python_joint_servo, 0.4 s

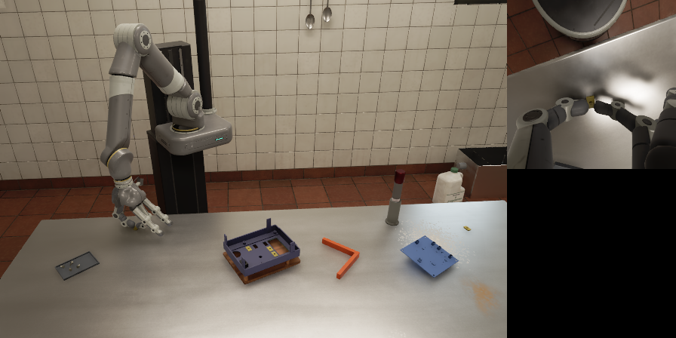R joints 60 34 5 122 -2 28 -106, 330 -350 10, 7 6 -100, 78 62 9, 7, tips 0 -17 158, 30 124 157, 0 14 160, -30 123 159. Torso joints 705. Base. Camera 1587 -640 883, -75 47 -47, 54 84 -2
arm.servo_j([1.052, 0.595, 0.093, 2.137, -0.037, 0.492, -1.843])
arm.gripper.move(0.007)
arm.move_thumb(0.000, -0.017, 0.158)
arm.move_index(0.030, 0.124, 0.157)
arm.move_middle(0.000, 0.014, 0.160)
arm.move_ring(-0.030, 0.123, 0.159)
torso.move(0.705)
base.move(0.000, 0.000, 0.000)

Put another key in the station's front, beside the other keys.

arm.servo_j([1.052, 0.595, 0.093, 2.137, -0.037, 0.490, -1.842])
arm.gripper.move(0.000)
arm.move_thumb(0.000, -0.010, 0.158)
arm.move_index(0.030, 0.125, 0.157)
arm.move_middle(0.000, 0.007, 0.160)
arm.move_ring(-0.030, 0.126, 0.156)
